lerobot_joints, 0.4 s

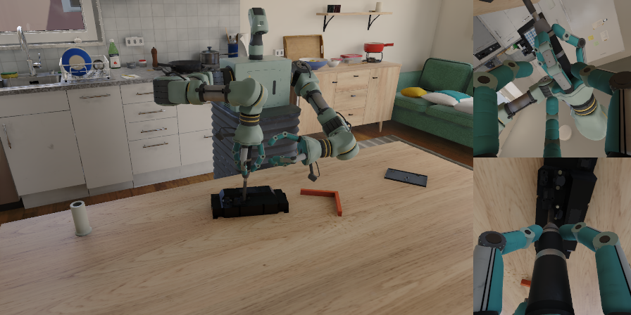R joints 101 47 -95 96 -123 116 50, 514 -285 158, -1 -6 -100, -78 63 -3, 23, tips 0 -22 145, 17 8 145, -17 8 145. L joints 59 0 -46 59 -83 80 -7, 531 -195 196, -27 -96 -5, 96 -27 1, 54, tips 0 35 146, 31 -17 146, -31 -17 146. Torso joints 271. Base. Camera 1375 -708 625, -83 38 -41, 42 91 -1
{"right_j1.pos": 100.8, "right_j2.pos": 46.8, "right_j3.pos": -95.3, "right_j4.pos": 96.4, "right_j5.pos": -122.8, "right_j6.pos": 115.9, "right_j7.pos": 50.0, "right_grip.pos": 16, "right_thumb_x.pos": 0.0, "right_thumb_y.pos": -21.5, "right_thumb_z.pos": 145.4, "right_index_x.pos": 17.1, "right_index_y.pos": 8.0, "right_index_z.pos": 145.0, "right_middle_x.pos": -17.0, "right_middle_y.pos": 8.1, "right_middle_z.pos": 145.3, "left_j1.pos": 59.1, "left_j2.pos": -0.3, "left_j3.pos": -46.0, "left_j4.pos": 58.6, "left_j5.pos": -82.5, "left_j6.pos": 79.9, "left_j7.pos": -7.2, "left_grip.pos": 38, "left_thumb_x.pos": 0.0, "left_thumb_y.pos": 34.7, "left_thumb_z.pos": 146.2, "left_index_x.pos": 30.6, "left_index_y.pos": -17.4, "left_index_z.pos": 146.3, "left_middle_x.pos": -30.6, "left_middle_y.pos": -17.5, "left_middle_z.pos": 146.2, "t1.pos": 271.0, "forward.pos": 0.0, "left.pos": 0.0, "turn_left.pos": 0.0}

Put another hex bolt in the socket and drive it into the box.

{"right_j1.pos": 100.9, "right_j2.pos": 46.8, "right_j3.pos": -95.3, "right_j4.pos": 96.4, "right_j5.pos": -122.8, "right_j6.pos": 115.9, "right_j7.pos": 50.0, "right_grip.pos": 6, "right_thumb_x.pos": -1.0, "right_thumb_y.pos": 2.4, "right_thumb_z.pos": 131.6, "right_index_x.pos": -4.7, "right_index_y.pos": -7.5, "right_index_z.pos": 129.7, "right_middle_x.pos": 6.0, "right_middle_y.pos": -9.0, "right_middle_z.pos": 129.3, "left_j1.pos": 59.1, "left_j2.pos": -1.3, "left_j3.pos": -46.3, "left_j4.pos": 58.4, "left_j5.pos": -82.8, "left_j6.pos": 79.0, "left_j7.pos": -6.7, "left_grip.pos": 38, "left_thumb_x.pos": 0.0, "left_thumb_y.pos": 34.8, "left_thumb_z.pos": 146.1, "left_index_x.pos": 30.7, "left_index_y.pos": -17.4, "left_index_z.pos": 146.2, "left_middle_x.pos": -30.8, "left_middle_y.pos": -17.5, "left_middle_z.pos": 146.1, "t1.pos": 271.1, "forward.pos": 0.0, "left.pos": -0.1, "turn_left.pos": 0.0}
